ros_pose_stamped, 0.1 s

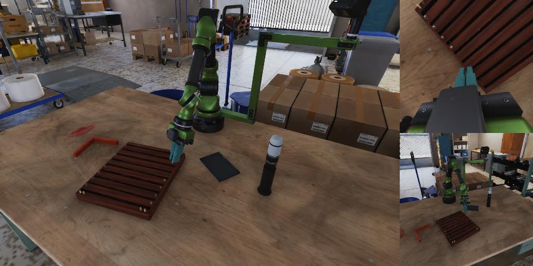R 387 72 79, 32 -9 -94, -29 -96 -1, 6. Camera 871 459 586, -72 -42 -54, -51 86 1
pose: {position: {x: 0.3874, y: 0.0717, z: 0.0788}, orientation: {x: 0.975, y: -0.144, z: 0.168, w: 0.022}}
gripper: {position: 0.0060}

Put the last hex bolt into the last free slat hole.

pose: {position: {x: 0.3872, y: 0.0714, z: 0.0788}, orientation: {x: 0.975, y: -0.143, z: 0.168, w: 0.025}}
gripper: {position: 0.0000}
